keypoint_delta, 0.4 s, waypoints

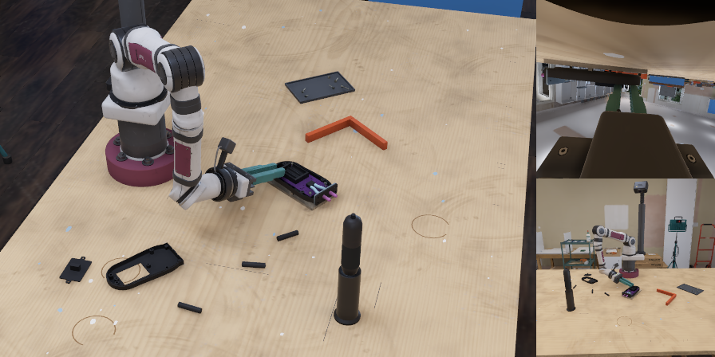R 4 1123 1511, 70 29 66, -69 1 72, 14. Camera 1160, -1 60 80, 100 1 0

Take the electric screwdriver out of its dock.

R494487494496501503503501496
